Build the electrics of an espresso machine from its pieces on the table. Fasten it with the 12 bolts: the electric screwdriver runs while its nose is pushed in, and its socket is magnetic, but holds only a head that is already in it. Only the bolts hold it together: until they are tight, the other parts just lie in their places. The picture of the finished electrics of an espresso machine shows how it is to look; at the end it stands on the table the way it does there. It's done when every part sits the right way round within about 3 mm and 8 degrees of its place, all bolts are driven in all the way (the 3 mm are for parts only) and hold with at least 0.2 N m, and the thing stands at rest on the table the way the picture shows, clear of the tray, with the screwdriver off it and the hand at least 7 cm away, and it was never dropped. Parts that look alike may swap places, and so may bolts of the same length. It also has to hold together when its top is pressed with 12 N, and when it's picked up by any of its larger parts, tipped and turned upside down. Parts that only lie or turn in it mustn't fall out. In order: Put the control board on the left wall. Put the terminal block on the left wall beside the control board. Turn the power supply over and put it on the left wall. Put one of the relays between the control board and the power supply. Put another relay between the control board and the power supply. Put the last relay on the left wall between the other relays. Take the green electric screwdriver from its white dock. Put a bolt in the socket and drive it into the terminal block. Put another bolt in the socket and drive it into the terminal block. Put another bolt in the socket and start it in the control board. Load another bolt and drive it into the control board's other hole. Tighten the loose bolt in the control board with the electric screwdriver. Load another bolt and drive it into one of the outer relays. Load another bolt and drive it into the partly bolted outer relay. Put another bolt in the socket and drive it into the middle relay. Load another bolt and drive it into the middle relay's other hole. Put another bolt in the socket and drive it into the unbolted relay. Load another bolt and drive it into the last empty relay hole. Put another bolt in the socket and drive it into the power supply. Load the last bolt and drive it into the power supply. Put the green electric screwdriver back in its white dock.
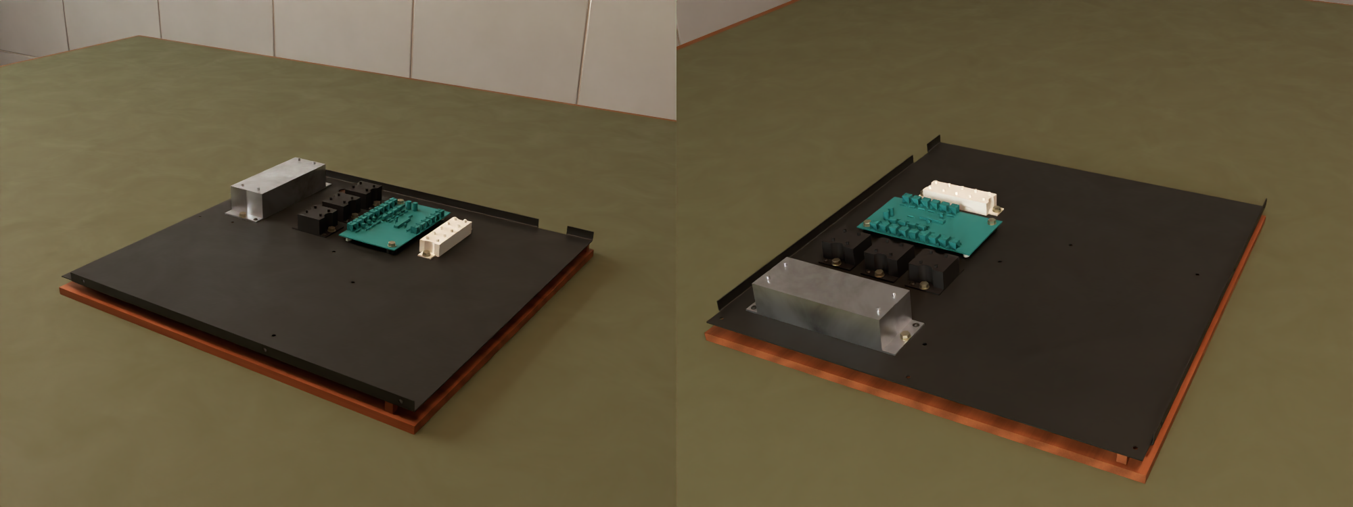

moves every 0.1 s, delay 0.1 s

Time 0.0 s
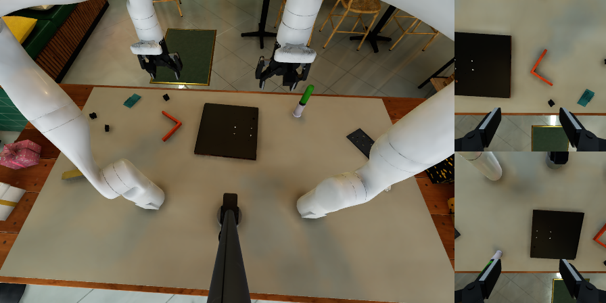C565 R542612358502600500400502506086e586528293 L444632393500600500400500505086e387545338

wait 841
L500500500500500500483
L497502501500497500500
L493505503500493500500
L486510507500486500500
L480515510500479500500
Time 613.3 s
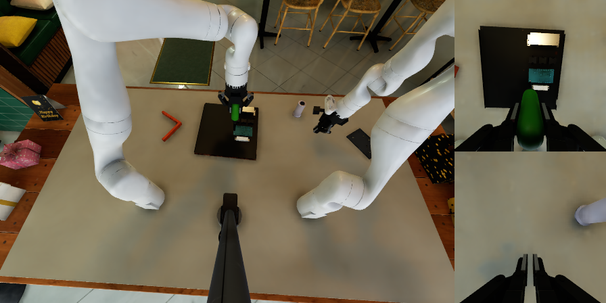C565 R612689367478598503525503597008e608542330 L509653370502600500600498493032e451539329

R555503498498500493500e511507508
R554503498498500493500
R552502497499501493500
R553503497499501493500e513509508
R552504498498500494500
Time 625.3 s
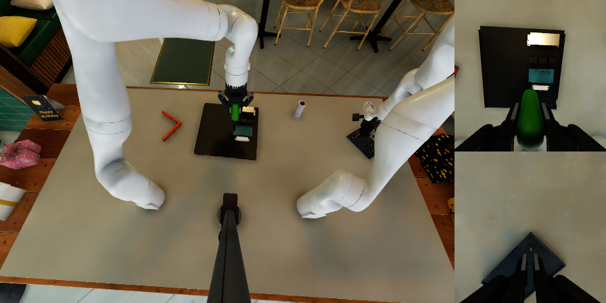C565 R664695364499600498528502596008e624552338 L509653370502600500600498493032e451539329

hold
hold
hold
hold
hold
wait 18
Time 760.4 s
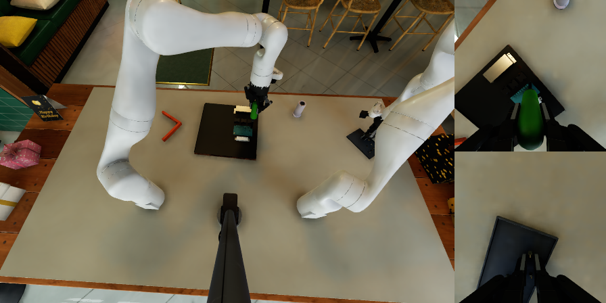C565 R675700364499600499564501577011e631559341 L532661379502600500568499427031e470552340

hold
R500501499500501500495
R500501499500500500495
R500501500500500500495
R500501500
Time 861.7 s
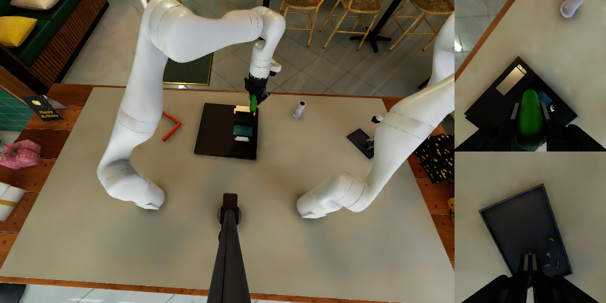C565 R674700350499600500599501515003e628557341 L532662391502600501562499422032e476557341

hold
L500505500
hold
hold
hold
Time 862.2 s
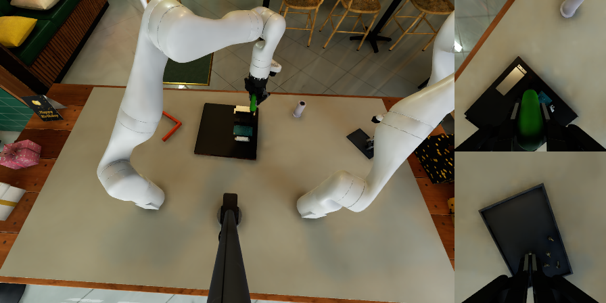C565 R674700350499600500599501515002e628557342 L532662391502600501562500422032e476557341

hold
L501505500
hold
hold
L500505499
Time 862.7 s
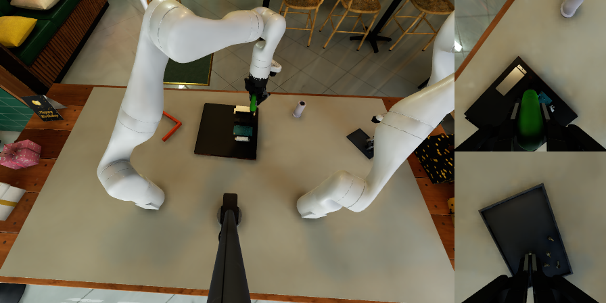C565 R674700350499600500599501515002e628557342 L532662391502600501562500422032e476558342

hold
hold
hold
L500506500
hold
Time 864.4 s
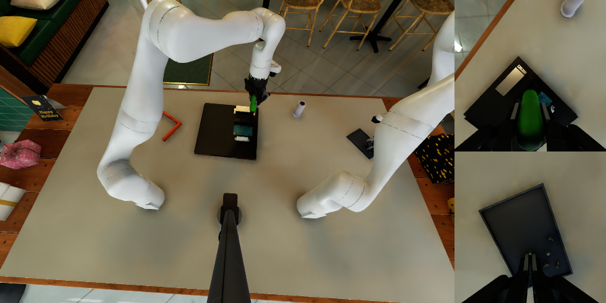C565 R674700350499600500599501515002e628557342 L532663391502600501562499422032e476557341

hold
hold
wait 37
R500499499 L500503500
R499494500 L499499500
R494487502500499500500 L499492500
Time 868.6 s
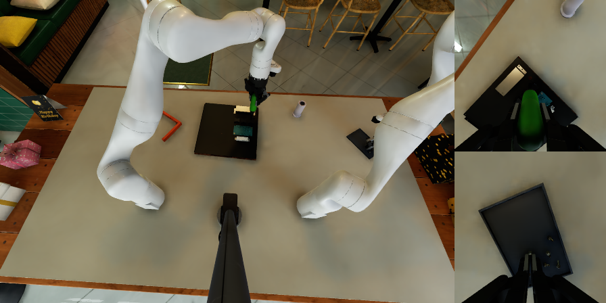C565 R674700350499600499599502515002e628557342 L532663391502600501562499422032e476557341

R486483505501497501500 L498485501
R473484507501495503500 L495476505499499499500
R461486511501493504500 L490471512499497498500
R452489513501491505500 L481474519498494496500
R449491512501490505500e477488494 L474476524498492494500
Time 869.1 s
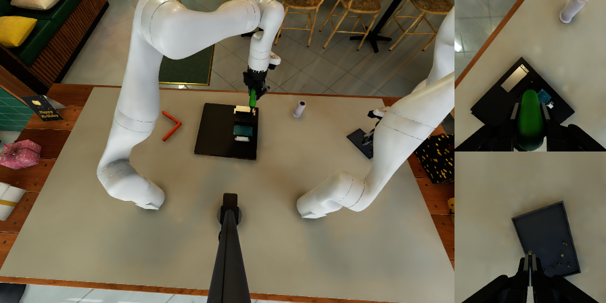C565 R663693353495600501598505522002e620550337 L530654393504600500564498423032e472555341

R448492512502490505500 L466479527497490492500
R448493512502490506500 L462483526497489492500
R448495511502490506500 L459488525496488491500
R447496511503491506500e483492494 L458492520495488490500
R447497511503491506500 L453497513494487490500
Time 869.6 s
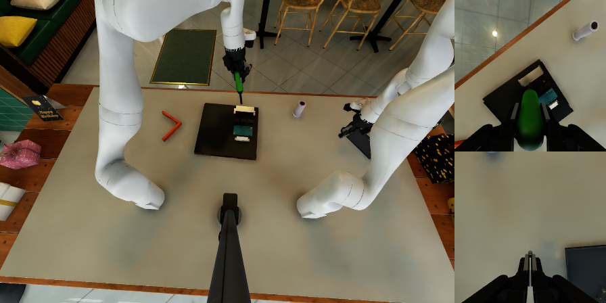C565 R635689360485599502591513540002e609544333 L512645407518598497576484437032e456549346

R448498512503490505500 L452499505493486490500
R448500512504490505500 L452500496493486490500
R448500511504491505500 L453501488492486490500
R448500508504491506500 L456503480492487490500
R448500506504490506500 L457505475492488491500
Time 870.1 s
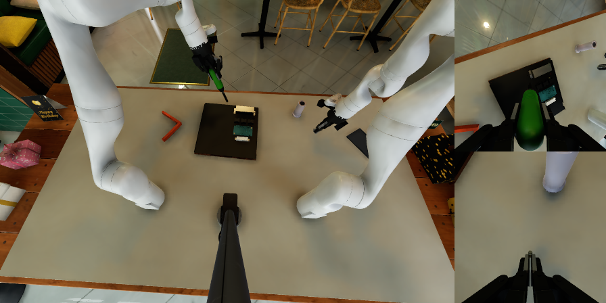C565 R606688366475597505581518556002e602542332 L486645408538592492584462461032e434543345

R448500507505491505500 L461509470492489492500
R447500509505491505500e490500502 L465513467492491493500
R447499509505491505500 L472517467492492494500
R447499508505491505500 L478518471493494495500
R448500507505491505500 L487518478495496497500
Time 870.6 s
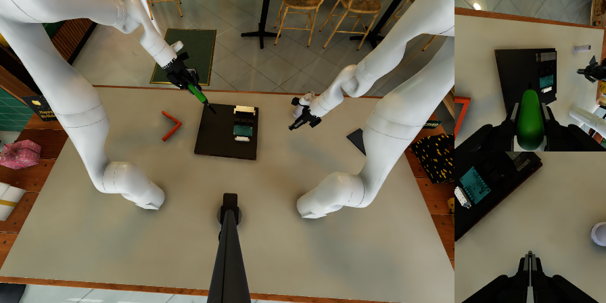C565 R578688371466594507567520571002e597542333 L466651392553584488583446484032e420538338

R448501506505491505500 L495517486497497498500
R448500506506491506500 L501512492
R447500506506491506500e496507511 L502506497
R447500506506492505500 L502501500
R447501506507492505500
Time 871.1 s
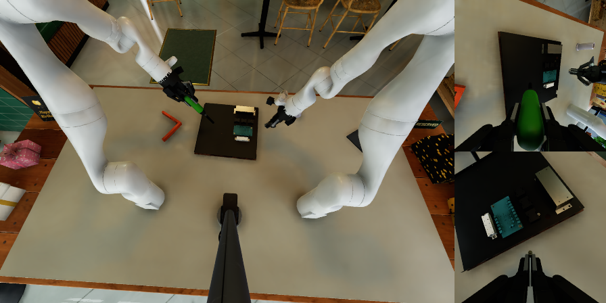C565 R549689375456589509552518584002e593544338 L463659385556582487581442491032e417539339

R447502506507491505500
R448502506507492505500
R449502504506492505500
R452503502506493504500
R454503503507493504500
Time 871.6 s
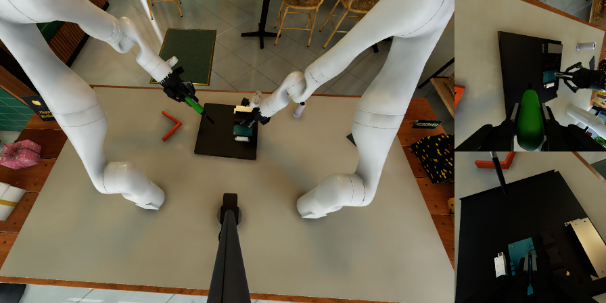C565 R520690377447584511537511592002e592552348 L464659385556582487581443491032e418539339

R456503503506493504500
R459504504506494504500e520546538
R463505504505495504500
R472503502504497503500
R482502503503498502500
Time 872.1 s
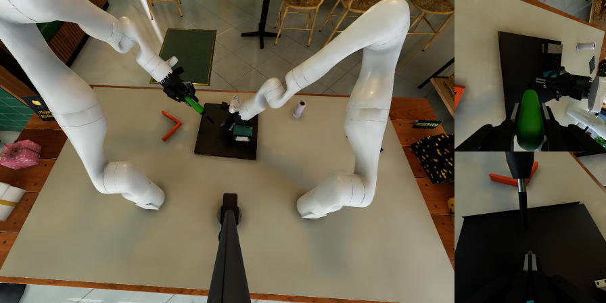C565 R497693378441579513524503597002e598571366 L464659385556582487581443491032e418539339

R490501500
hold
hold
R501501499
hold
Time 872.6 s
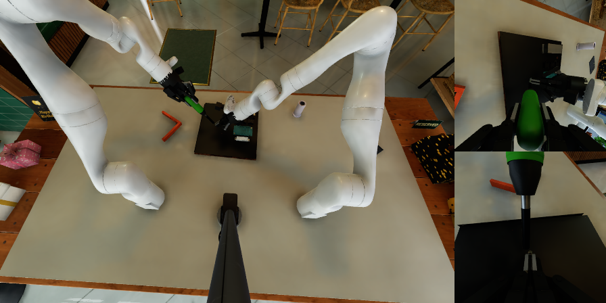C565 R492693379439578514523501597002e598576369 L464659385556582487581443491032e418539339

hold
hold
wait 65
R499500499
R499499498
R498498497
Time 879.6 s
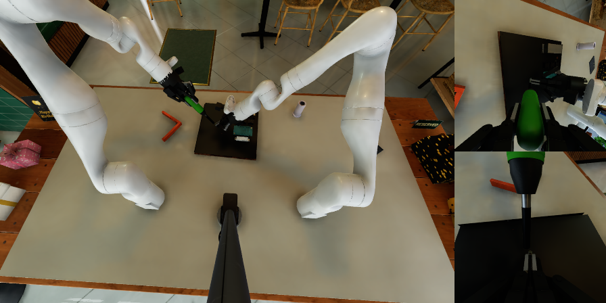C565 R492693379439578514523501597002e598576369 L464659385556582487581443491032e418539339

R497496498
R497495500
R498496501
R498496501
hold
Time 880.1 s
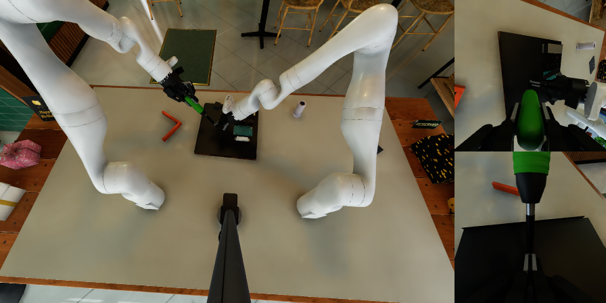C565 R490691378439578514523501597002e596574368 L464659385556582487581443491032e418539339

R498498500
R499499500501502500500 L500500500
R499500499503505499500
R499500499505507499500e505520512
R500499500506508499500
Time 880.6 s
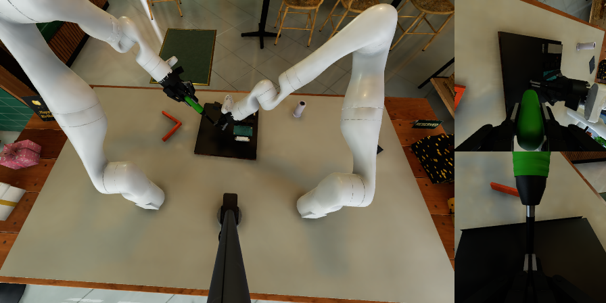C565 R490691378440578517526499597002e596576369 L463659385556582487581443491032e418539339

R499499500506508499500
R499501500506508499500
R499501499506508499500
R500501499506508498500
R499500499504506498500
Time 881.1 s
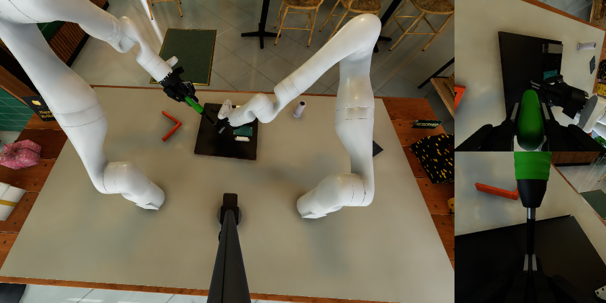C565 R489691377445577534540488591002e592583374 L463659385556582486582443491032e418539340

R500500500502503499500
hold
hold
hold
hold
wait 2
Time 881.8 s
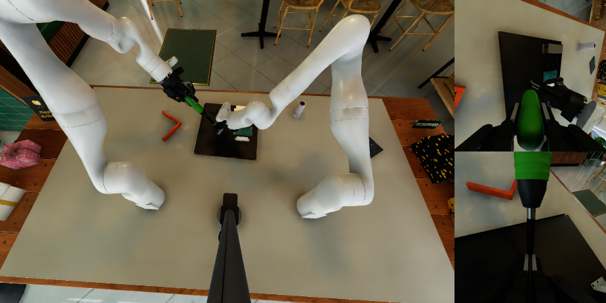C565 R489691377449576540544484588002e587584374 L463659385556582487582443491032e418539339

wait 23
R499501500500500500514
R499501500500500500503
R500499499e502503502
R502497499
R505495498499499500500 L498498500
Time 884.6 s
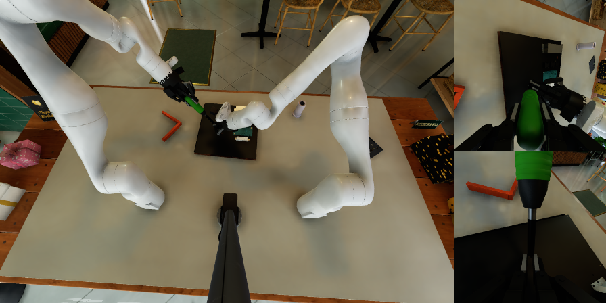C565 R489690377449576540544484588008e587584375 L464659385556582487581443491032e418539339

R506492497498497501500 L497494501
R507490497497495501500 L495492502
R507491497495493501500 L494491502
R507492498494492502500 L495494501
R507492500494492502500
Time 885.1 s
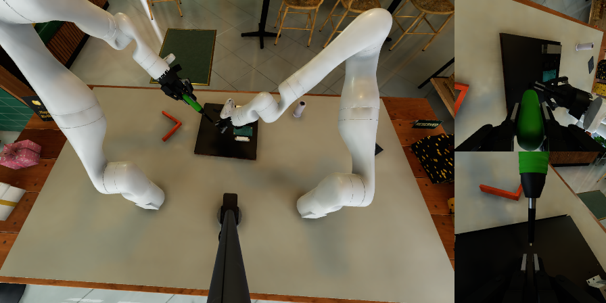C565 R492686375445577531537489592008e595578371 L461656386556582487581443491032e417538338

R507493500495492502500
R506493499495493502500 L500499500
R506495499495494501500
R504494499496494501500
R503494500497495502500
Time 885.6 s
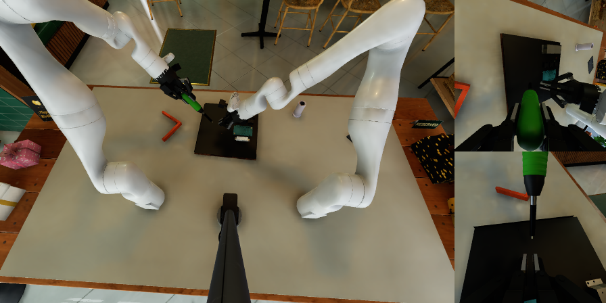C565 R496683375439578517525499597008e602567362 L461656385556582487581443491032e417538338

R502496500498497501500
R501498500
R499499499499499501500
hold
hold
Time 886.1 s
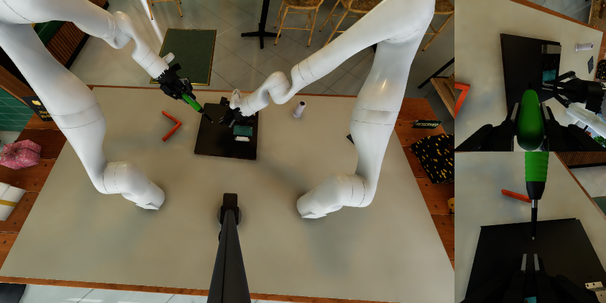C565 R497681375437577512521502598008e597559356 L461656385556582487581443491032e417538338

hold
hold
hold
hold
hold
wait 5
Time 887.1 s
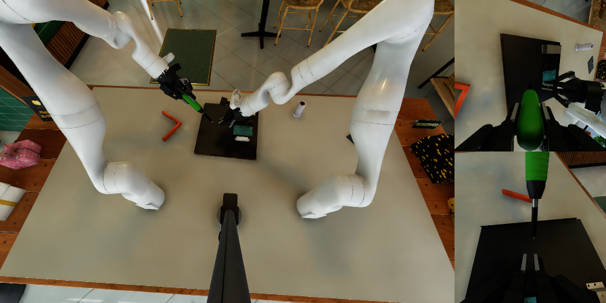C565 R497681375437577512521502598008e597560356 L461656385556582487581443491032e417538338

hold
hold
hold
hold
hold
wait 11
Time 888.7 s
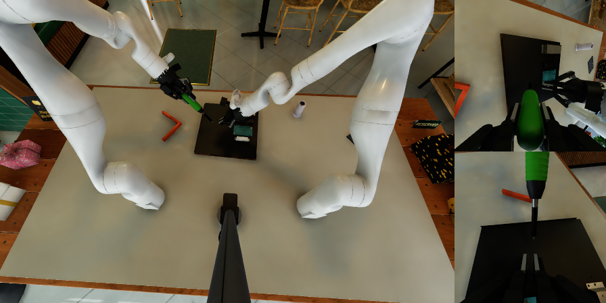C565 R497681375437577512521502598008e597560356 L461656385556582487581443491032e417538338

hold
hold
hold
hold
hold
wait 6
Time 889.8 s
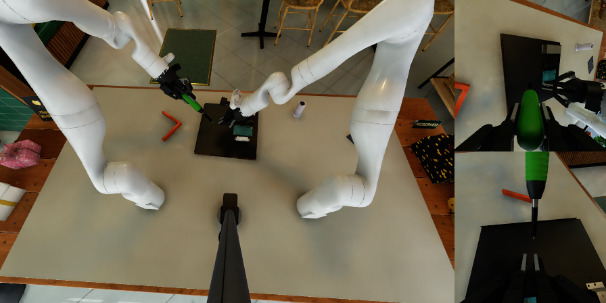C565 R497681375437577512521502598008e597560356 L461656385556582487581443491032e417538338

hold
hold
hold
hold
hold
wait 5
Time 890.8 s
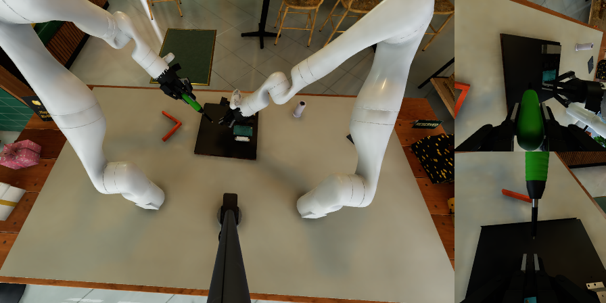C565 R497681375437577512521502598008e597560356 L461656385556582487581443491032e417538338

hold
hold
hold
hold
hold
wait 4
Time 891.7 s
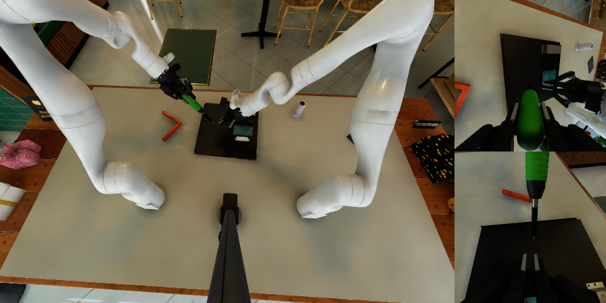C565 R497681375437577512521502598008e597560356 L461656385556582487581443491032e417538338

hold
hold
hold
hold
hold
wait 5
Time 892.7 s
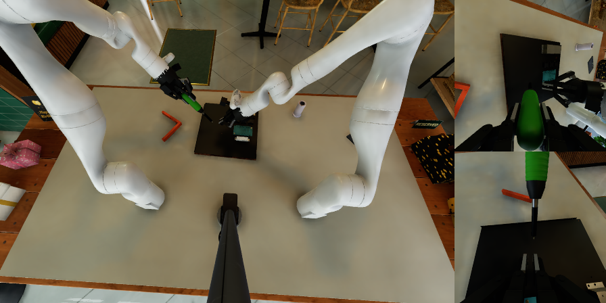C565 R497681375437577512521502598008e597560356 L461656385556582487581443491032e417538338

hold
R503500500500501499503 L502499500
R508500500499501499500 L507500500501500501500
R517501500498502499500 L516499499501500504500
R529502499497503498500e493480479 L526498499502500506500
R539503499496505496500 L534497500503500508500
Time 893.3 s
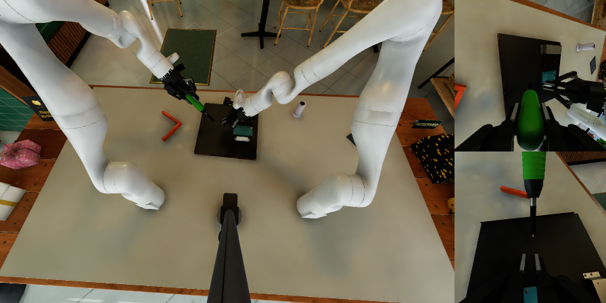C565 R502682375439578512523504597011e597557353 L466656385553584487584446490032e419538337

R544503499495505496500 L539497500503500509500
R548505498494506496500 L541496500503501510500
R549504498494506495500 L540495500503500510500
R550503498494506495500 L539496498503500509500
R551504497494506495500 L538497498503500508500e529502495
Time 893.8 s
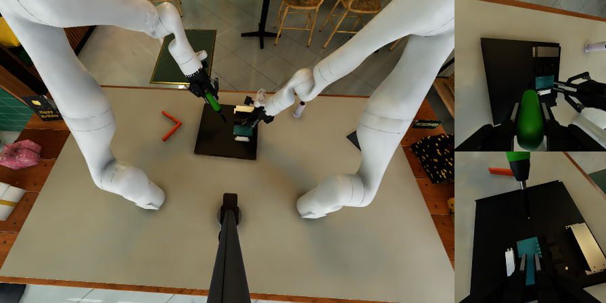C565 R527683374446583510534510593011e594546340 L487654385537593492592462488032e432536332

R552506497495507495500 L538497499503500509500
R551505496495507495500 L539496499503500509500
R552504496495507495500 L541497499503500510500
R552504497495507495500 L543498501503500511500
R551504498495506494500 L546499501503500510500
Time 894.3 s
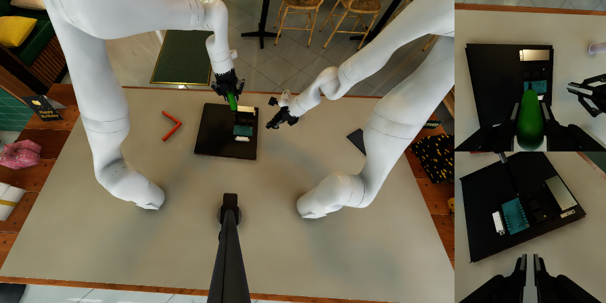C565 R555685371454588509547516587011e598542333 L508653384520598497597480486032e449539331

R551504497495506494500 L545498500503500510500
R552505496495507495500 L540499498503500509500
R551504496495507495500e504500499 L532501498502500507500
R551504496496507494500 L520503500501500505500
R550504496496507494500 L510503501
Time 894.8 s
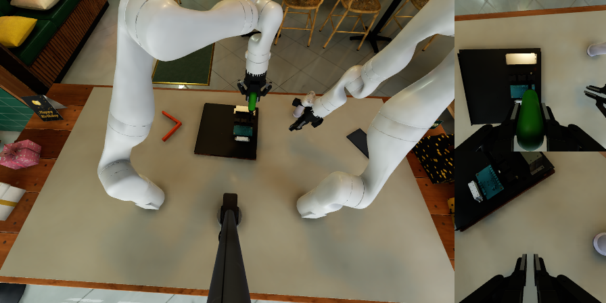C565 R583687369463593507560518578011e602541330 L529652383503600501599497486032e471549332

R551505495496507495500 L505502500
R550506495496507495500 L501501500500500500500
R552506495496508494500 L500500500
R551504493496507494500
R552504493497507495500e509505506
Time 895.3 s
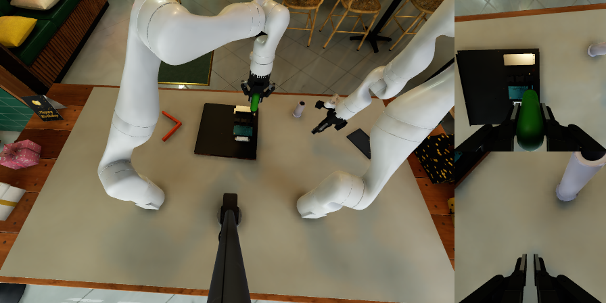C565 R611689366474596505572516568011e607542331 L531653383502600501599498486032e475552333

R552505492497508495500
R551504492497508495500
R552501494497507494500
R552500494497507494500
R551500493498508494500
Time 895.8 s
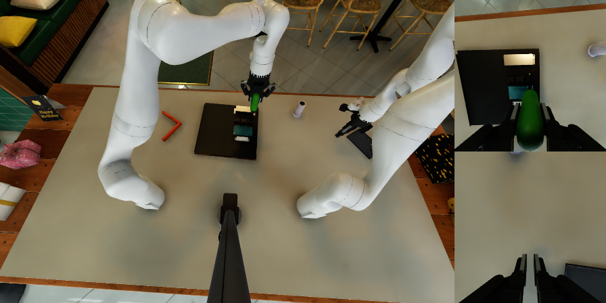C565 R639690361483599502582513556011e614546334 L531653383502600501599498486032e475552333

R551500491498508495500
R549501492498507495500e513509507
R549501492498508494500
R548504492498508494500
R545506492499507495500
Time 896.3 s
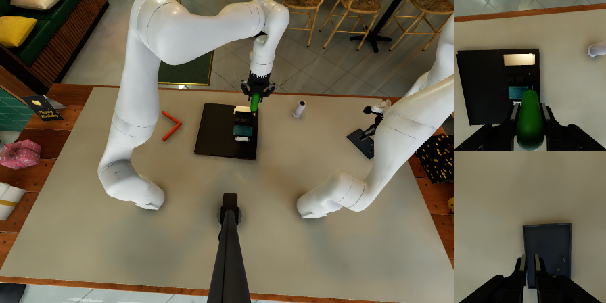C565 R666691356493600500590506543011e622551337 L531653383502600501599498486032e475552333

R536509494499505496500
R526509496499504497500
R514507497500502498500
R506505499
hold
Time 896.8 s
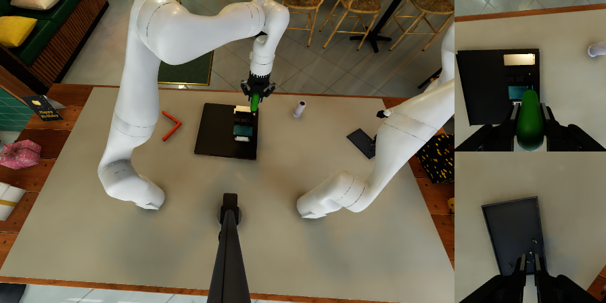C565 R681695354498600499593502536011e630556339 L531653383502600501599498486032e475552333

hold
hold
hold
hold
hold
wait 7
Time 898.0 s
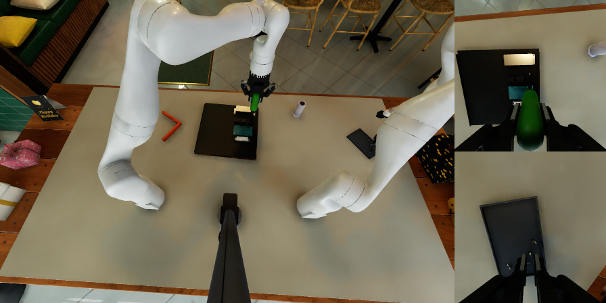C565 R681695354499600500593501536011e630556339 L531653383502600501599498486032e475552333

hold
hold
hold
hold
hold
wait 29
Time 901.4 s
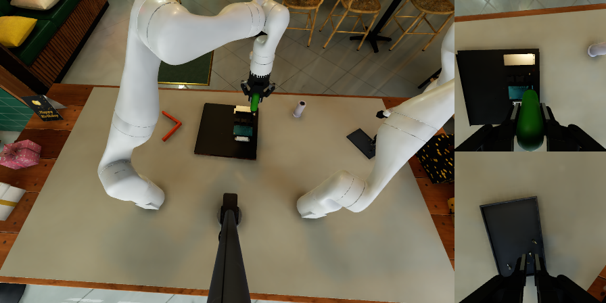C565 R681695354499600500593501536011e630556339 L531653383502600501599498486032e475552333

hold
hold
hold
hold
hold
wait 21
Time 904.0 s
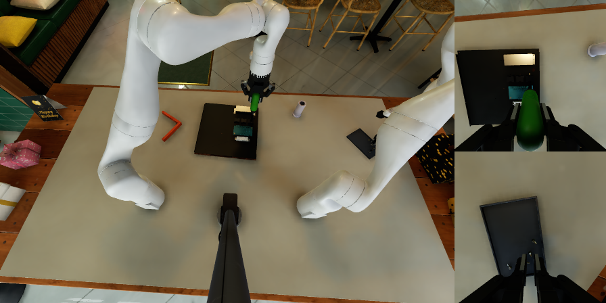C565 R681695354499600500593501536011e630556339 L531653383502600501599498486032e475552333

hold
hold
hold
hold
hold
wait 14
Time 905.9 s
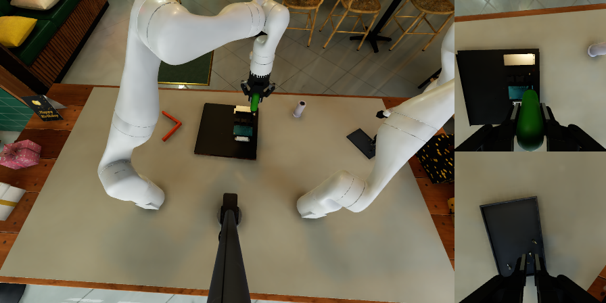C565 R681695354499600500593501536011e630556339 L531653383502600501599498486032e475552333

hold
hold
hold
hold
hold
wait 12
